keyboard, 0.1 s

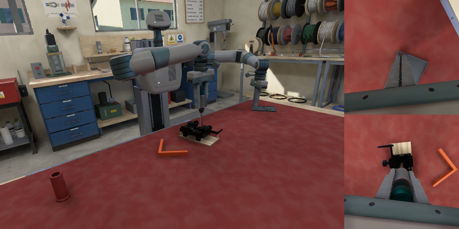R 120 298 911, -1 100 0, -82 0 -57, 34. L 534 439 1282, -10 99 -3, -14 2 99, 3. Base. Camera 481, -2 35 94, 100 7 0

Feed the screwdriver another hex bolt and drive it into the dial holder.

R> x34 L> a12 r3 s18 k1 j2 x2
